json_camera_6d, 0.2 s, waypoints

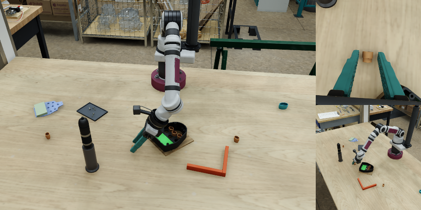R -85 147 1093, -54 63 56, 13 -59 79, 36. Camera 795, 0 -80 -60
{"arm": {"position": [-0.085, 0.147, 1.093], "rotation": [-0.831, -0.503, -0.237, 0.133, -0.593, 0.794], "gripper": 0.036}}

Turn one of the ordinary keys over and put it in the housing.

{"arm": {"position": [-0.086, 0.145, 1.092], "rotation": [-0.909, -0.392, -0.138, 0.133, -0.590, 0.796], "gripper": 0.036}}
